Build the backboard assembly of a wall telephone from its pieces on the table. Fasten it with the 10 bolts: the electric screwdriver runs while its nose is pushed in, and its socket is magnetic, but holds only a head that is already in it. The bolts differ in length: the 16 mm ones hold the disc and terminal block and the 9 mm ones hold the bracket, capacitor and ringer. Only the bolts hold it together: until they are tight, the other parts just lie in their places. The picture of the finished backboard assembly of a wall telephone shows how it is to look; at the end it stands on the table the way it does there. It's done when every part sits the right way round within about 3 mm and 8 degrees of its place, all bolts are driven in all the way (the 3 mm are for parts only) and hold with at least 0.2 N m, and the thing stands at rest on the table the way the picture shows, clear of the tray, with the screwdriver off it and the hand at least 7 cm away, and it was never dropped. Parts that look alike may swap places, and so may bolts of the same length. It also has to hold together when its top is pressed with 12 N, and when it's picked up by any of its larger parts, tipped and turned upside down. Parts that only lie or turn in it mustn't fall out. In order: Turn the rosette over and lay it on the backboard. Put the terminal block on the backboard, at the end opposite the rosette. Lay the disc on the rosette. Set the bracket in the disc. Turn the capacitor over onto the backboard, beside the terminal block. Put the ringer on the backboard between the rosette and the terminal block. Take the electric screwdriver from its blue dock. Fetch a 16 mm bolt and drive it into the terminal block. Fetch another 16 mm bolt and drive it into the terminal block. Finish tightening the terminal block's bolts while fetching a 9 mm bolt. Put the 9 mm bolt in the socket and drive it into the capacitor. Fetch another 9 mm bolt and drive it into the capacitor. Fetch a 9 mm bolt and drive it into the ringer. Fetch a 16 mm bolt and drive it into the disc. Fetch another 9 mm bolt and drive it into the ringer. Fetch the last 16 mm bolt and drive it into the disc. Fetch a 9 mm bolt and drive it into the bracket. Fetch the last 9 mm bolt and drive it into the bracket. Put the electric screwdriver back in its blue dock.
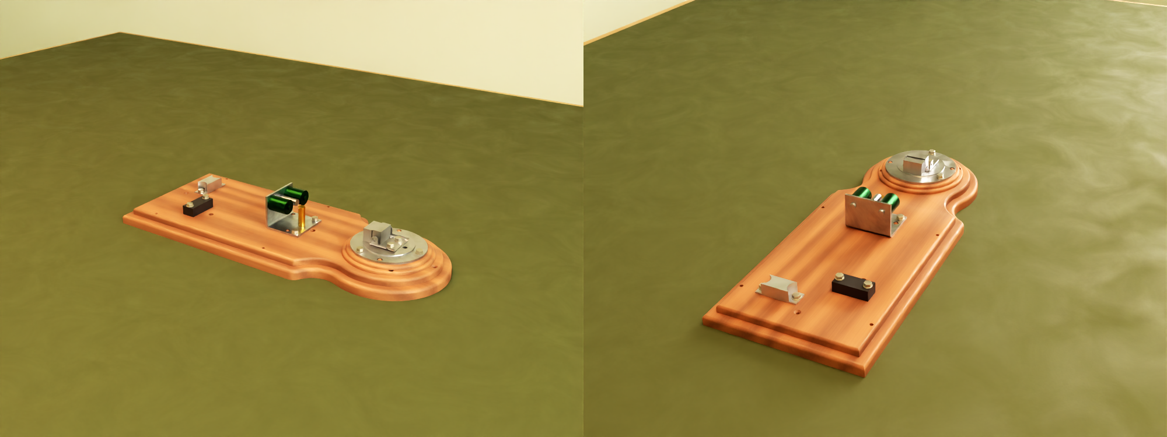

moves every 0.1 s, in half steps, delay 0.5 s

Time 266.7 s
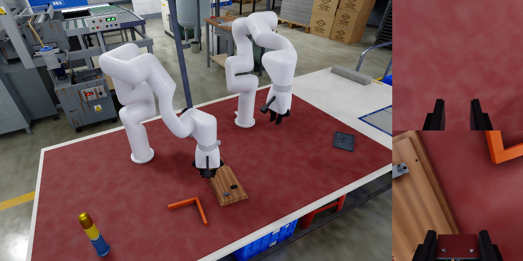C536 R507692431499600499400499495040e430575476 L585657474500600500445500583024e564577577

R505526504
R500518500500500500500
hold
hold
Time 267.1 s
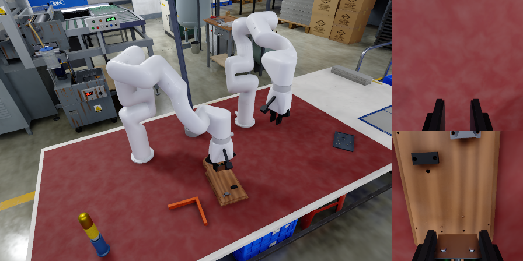C536 R518695439499600499404499473040e435577471 L585657474500600500445500583024e564577577

hold
hold
hold
hold
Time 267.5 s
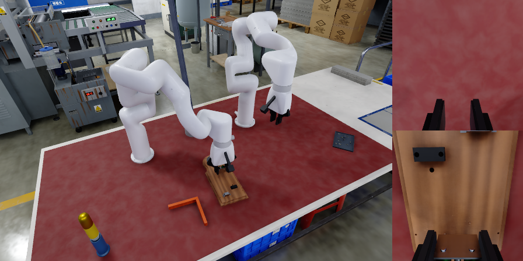C536 R519699439500600499404499472040e437578468 L585657474500600500445500583024e564577577

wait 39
R500506500500498500500
R500516497
R500522497
R500518497
R501512498
R500506500
hold
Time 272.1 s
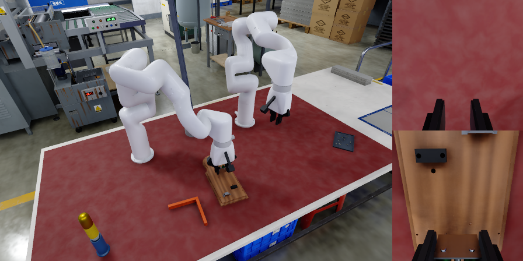C536 R519700439500600499404499471040e438579467 L585657474500600500445500583024e564577577

hold
hold
Re496502492
hold
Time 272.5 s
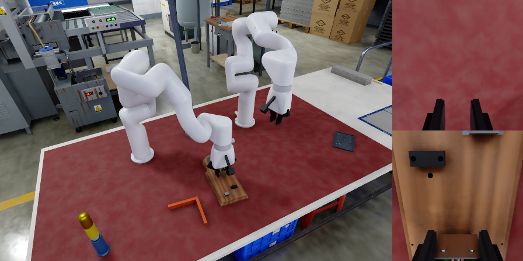C536 R519703439500600499404499471040e439580466 L585657474500600500445500583024e564577577

hold
hold
hold
hold
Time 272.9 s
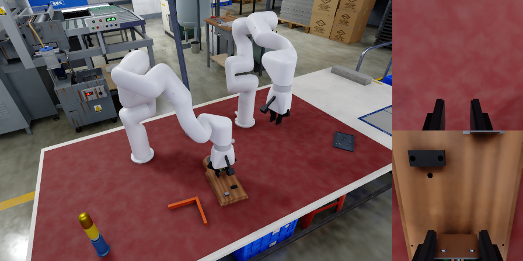C536 R519703439500600499404499471040e439580465 L585657474500600500445500583024e564577577

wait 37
R500500500
R500502500
R500504500
R500504500
R500504500
hold
R500502500
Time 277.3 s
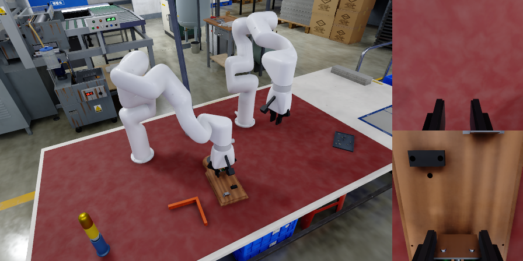C536 R519703439500600499404499471040e439580464 L585657474500600500445500583024e564577577

hold
hold
hold
hold
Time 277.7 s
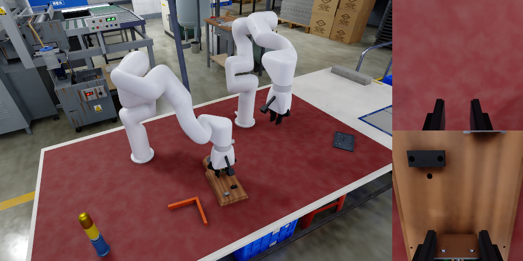C536 R519704439500600499404499471040e439580464 L585657474500600500445500583024e564577577

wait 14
R500502500500500500514
R500502500500500500513
hold
hold
hold
hold
hold
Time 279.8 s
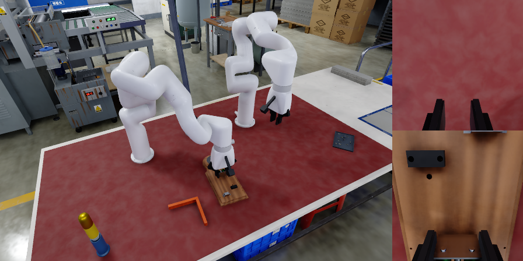C536 R519705439500600499404499471045e439581464 L585657474500600500445500583024e564577577

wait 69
R500498500 L502500501500500500485
R498484499 L515506504501500498500
R497466498500502500507 L534514508502502497500
R490454493500508500500 L556522515504504495500
R484450485500514500500 L577526521503506492500
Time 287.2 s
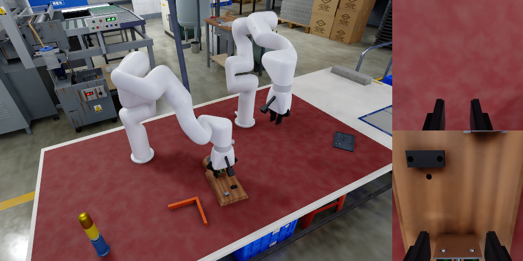C536 R519705439500600499404499471053e439581464 L585657474500600500445500583024e564577577

R468452466500528500500 L586530523503508492500
R452456451502540501500 L589532522504508491500
R439462436502548501500 L590532524504508491500
R435466430500550500500 L591534526506508489500
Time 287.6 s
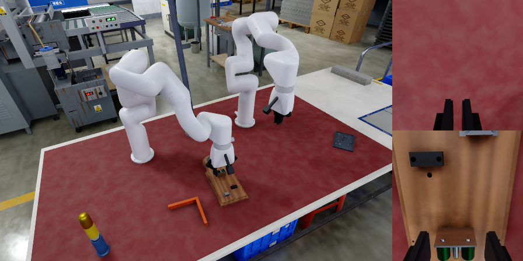C536 R518698438500600499404500473056e436578468 L592660476502600501446500584009e564576576

R432464428500552500500 L595536527506508489500
R431466435502552501500 L591538522503508490500
R429464435502552501500 L593538523503508490500
R431462435500550500500 L591534522503508490500
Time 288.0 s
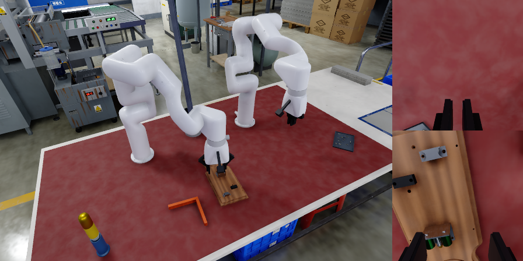C536 R509689428500600499400500500060e429575475 L611666481508600504451500587009e565575572

R431464435500550500500 L591532522503508490500
R428466440500552500500 L592534525504508488500
R428468443500552500500 L587534524504508488500
R426466439500552500500 L593532523503508490500
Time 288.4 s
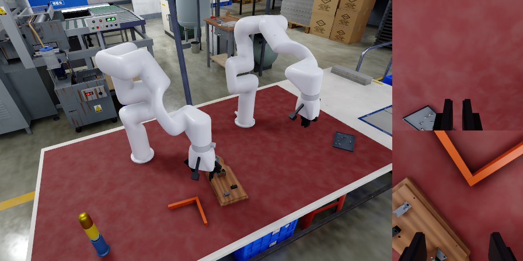C536 R493681414499600499408499539060e424574480 L631675486515599507457500590009e568573563

R423468439502552501500 L596532523503508490500
R424470445502552501500 L593534520501510488500
R424472447500552500500 L590534521501510488500
R422472451500550500500 L592532525501508488500
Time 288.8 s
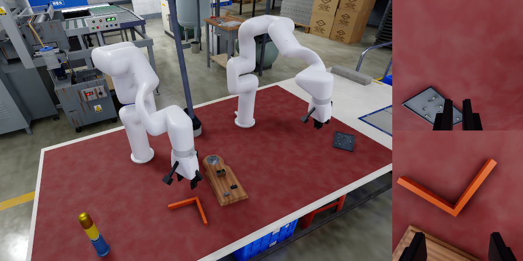C536 R478673400500600499430500571060e422573482 L651682491522597510462500593009e573573553

R421468452500550500500 L593530523501508488500
R418466453500552500500 L596530523503508490500
R417466457500552500500 L583532516503508490500
R416464459500552500500 L563534513502506491500
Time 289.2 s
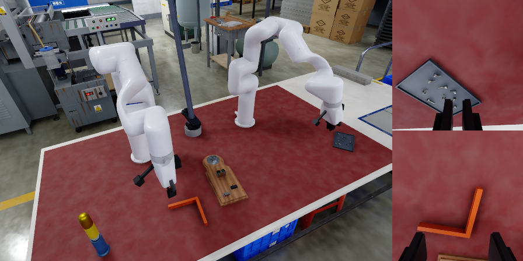C536 R461666388500600500464500593060e420573481 L671689497530595510468500595009e581575540

R412464458500552500500 L538534506
R410466459502552501500 L516530499
R413470462502550501500 L501520496
R413466459500552500500 L500508500
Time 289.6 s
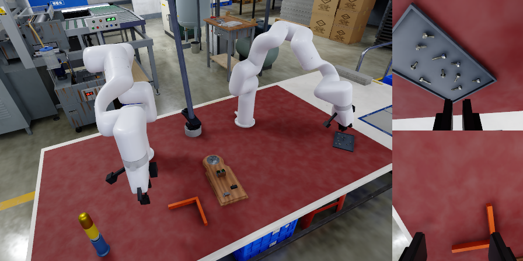C536 R444659378500600500502500600060e418573479 L691696502537592511474499597009e592582530

R412470461500552500500
R418472465500548500500 L500500500498500499500
R426478471500544500500
R435486476500536500500
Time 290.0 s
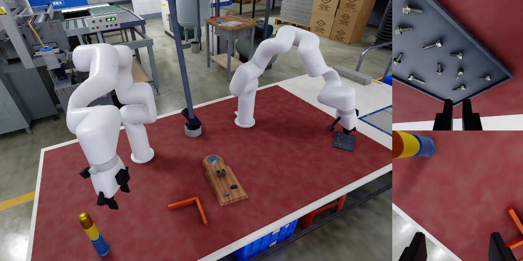C536 R424652369500600500540500592060e417574474 L695702502539592510475500597009e597585526

R463504487500522500500
R485518496
R499518502499502502500
hold
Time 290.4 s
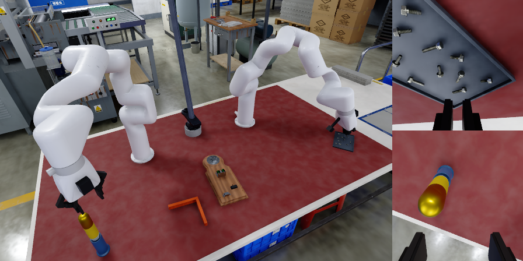C536 R406645361500600500571500570060e414575467 L696703503539591510475500597009e597585526

R500500500
hold
hold
hold
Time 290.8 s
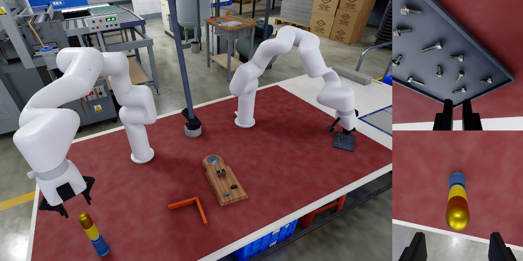C536 R401648360500600500578500562060e413576465 L696702502539591510475501597009e597585526

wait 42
R501510498
R501526498
R503542500
R503546500
R500548500
R500550500
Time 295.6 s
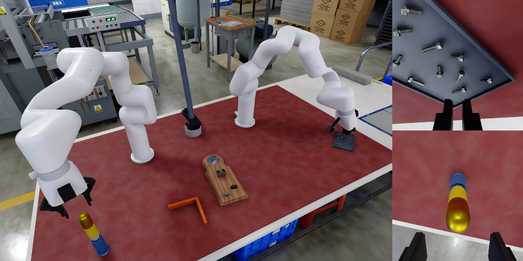C536 R401648360500600500578500562060e413576465 L696702503539591510475501597009e597585526

R500548500498500499500
R500544500
R499536502
R499526502
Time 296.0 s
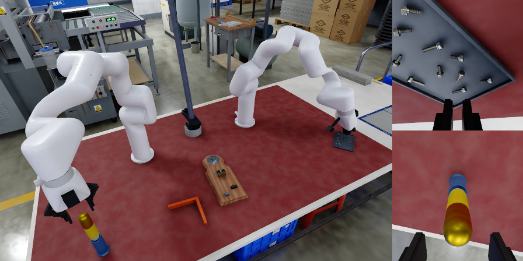C536 R401656359500600500578500562060e413577464 L696702502539591510475501597009e597585526

R498512499
R500506500500500500461
hold
hold
